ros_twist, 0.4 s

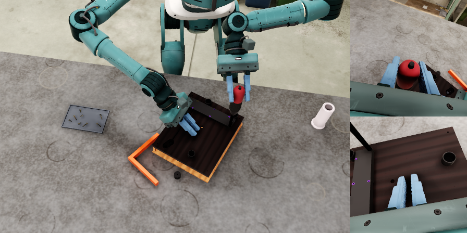R 571 -116 826, 41 58 -70, 82 -57 1, 11. L 587 2 1013, 85 -2 -52, -5 -100 -4, 34. Base. Camera 1154 -239 1830, -54 6 -84, 10 100 0

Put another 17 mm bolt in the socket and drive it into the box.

right_twist: {linear: {x: 0.000, y: 0.000, z: -0.001}, angular: {x: 0.00, y: 0.00, z: 0.00}}
right_gripper: {position: 0.011}
left_twist: {linear: {x: 0.002, y: 0.013, z: 0.000}, angular: {x: -0.01, y: 0.00, z: 0.00}}
left_gripper: {position: 0.010}
cmd_vel: {linear: {x: 0.000, y: 0.000}, angular: {z: 0.000}}
